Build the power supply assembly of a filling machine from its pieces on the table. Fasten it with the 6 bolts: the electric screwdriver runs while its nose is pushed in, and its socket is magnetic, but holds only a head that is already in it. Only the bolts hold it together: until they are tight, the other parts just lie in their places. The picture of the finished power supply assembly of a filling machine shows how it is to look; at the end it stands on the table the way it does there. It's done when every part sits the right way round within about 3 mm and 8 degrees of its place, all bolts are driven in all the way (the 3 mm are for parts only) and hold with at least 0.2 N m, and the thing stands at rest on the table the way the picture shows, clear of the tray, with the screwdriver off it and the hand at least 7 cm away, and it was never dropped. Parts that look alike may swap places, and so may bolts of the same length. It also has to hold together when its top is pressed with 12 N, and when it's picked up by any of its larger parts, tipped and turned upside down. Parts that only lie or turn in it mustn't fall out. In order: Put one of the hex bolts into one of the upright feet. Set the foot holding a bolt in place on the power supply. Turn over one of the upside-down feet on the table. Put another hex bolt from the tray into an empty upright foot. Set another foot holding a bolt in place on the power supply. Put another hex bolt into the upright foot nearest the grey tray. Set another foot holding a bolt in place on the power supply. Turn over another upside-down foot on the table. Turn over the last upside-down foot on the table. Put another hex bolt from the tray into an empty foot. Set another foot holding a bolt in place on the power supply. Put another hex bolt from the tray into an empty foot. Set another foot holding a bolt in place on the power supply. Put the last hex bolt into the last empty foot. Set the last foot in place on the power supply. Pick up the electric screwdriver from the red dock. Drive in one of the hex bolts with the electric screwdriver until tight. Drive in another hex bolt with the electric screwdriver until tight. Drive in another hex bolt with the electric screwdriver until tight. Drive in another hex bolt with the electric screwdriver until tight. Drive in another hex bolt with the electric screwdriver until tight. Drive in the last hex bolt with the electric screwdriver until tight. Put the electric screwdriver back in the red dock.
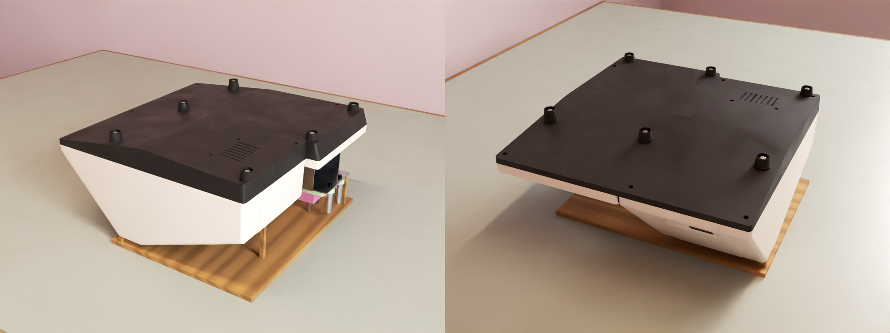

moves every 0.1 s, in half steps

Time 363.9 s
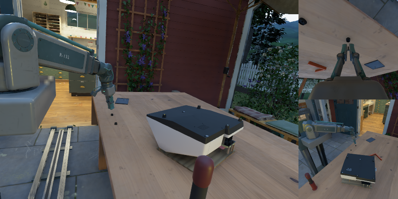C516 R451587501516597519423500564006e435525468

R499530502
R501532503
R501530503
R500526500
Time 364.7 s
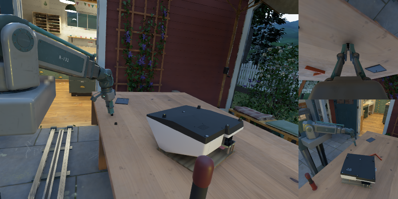C516 R451594502516597519423500564006e435532468

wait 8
R501500498
R501502498
hold
R501502498
hold
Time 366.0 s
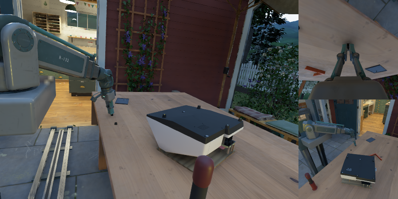C516 R452594501516597519423500564006e435532468

R500502500
R500502500
hold
R502502501
hold
R501502503
R497502501
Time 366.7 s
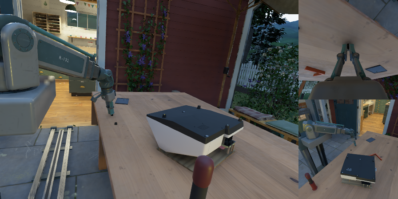C516 R452594502516597519423500564006e435532468

hold
R499502497
hold
R504502498
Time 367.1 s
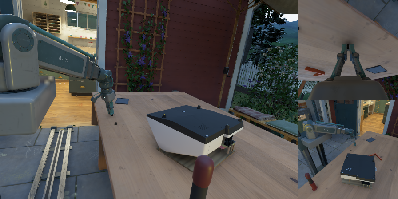C516 R451595501516597519423500564006e435532468

hold
R502502501
R499502502
hold
hold
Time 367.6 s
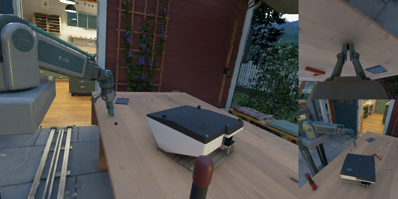C516 R452595501516597519423500564006e435533468

hold
hold
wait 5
R500500500500500500520
hold
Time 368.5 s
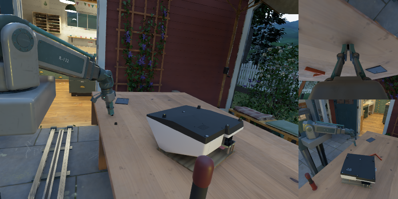C516 R452595501516597519423500564009e435533468

hold
R500500500499498502500
R500500500495498504500
R502500501489498510500
